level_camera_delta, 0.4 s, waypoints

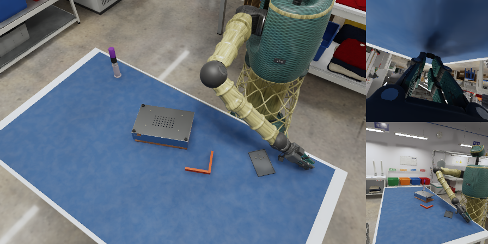R 632 1331 701, 77 58 -26, 32 0 95, 16. Base. Camera 2132, -1 81 59, 100 1 0

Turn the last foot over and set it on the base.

R508502495516500547493 B500500500
